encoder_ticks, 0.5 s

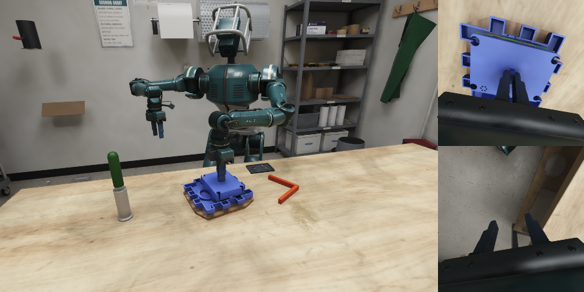R joints 79 73 -81 128 -93 91 -98, 349 -291 140, 0 0 -100, 48 88 0, 52. L joints 70 16 -68 62 65 -95 -5, 576 112 78, 0 0 -100, 72 69 0, 7. Torso joints 346. Base. Camera 1247 337 466, -89 -30 -35, -32 95 -2
2951,2883,1126,3499,987,3083,939,52,2850,2228,1280,2752,2793,965,1989,7,346,0,0,2048

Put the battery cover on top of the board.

2951,2883,1127,3499,987,3083,939,52,2849,2228,1280,2754,2793,966,1990,22,346,0,0,2048
